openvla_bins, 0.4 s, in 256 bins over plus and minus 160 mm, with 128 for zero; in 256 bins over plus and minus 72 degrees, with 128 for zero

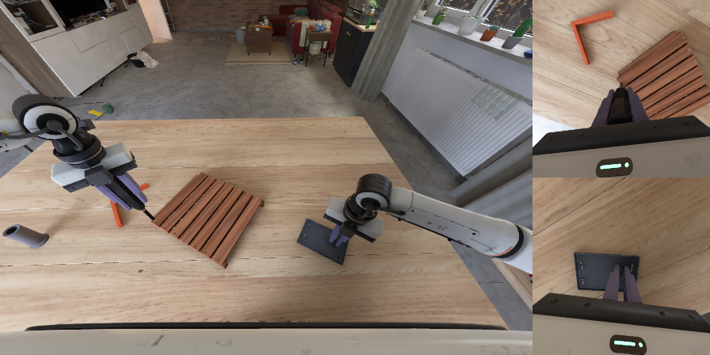R 222 198 565, 0 65 76, 84 42 -36, 9. L -365 66 494, 0 64 77, 82 -44 36, 29. Base. Head 0 50. Camera 580, 0 -64 -77

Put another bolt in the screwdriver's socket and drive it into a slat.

128 130 130 128 128 128 19 128 129 129 128 128 128 0 128 128 128 128 128
